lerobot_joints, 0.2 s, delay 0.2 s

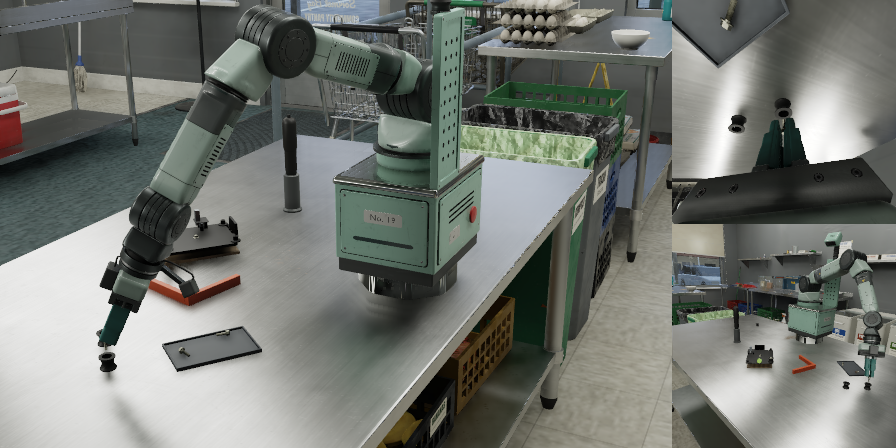R joints -74 64 -9 83 -30 15 66, 292 536 62, 37 23 -90, -54 84 0, 8. Camera -629 1469 713, 44 -83 -35, -88 -47 -2
{"j1.pos": -73.7, "j2.pos": 63.6, "j3.pos": -9.2, "j4.pos": 82.8, "j5.pos": -29.7, "j6.pos": 15.3, "j7.pos": 66.2, "grip.pos": 9}

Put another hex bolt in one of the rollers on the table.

{"j1.pos": -74.2, "j2.pos": 64.2, "j3.pos": -9.9, "j4.pos": 82.8, "j5.pos": -29.7, "j6.pos": 14.6, "j7.pos": 66.9, "grip.pos": 6}
